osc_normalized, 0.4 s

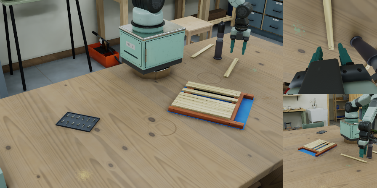R 178 443 67, 0 -1 -100, -83 -55 0, 50. Camera 1258 -960 778, -71 50 -50, 58 82 0

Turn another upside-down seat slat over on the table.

[-0.069, 0.093, -0.094, -0.007, -0.002, -0.106, -0.06]
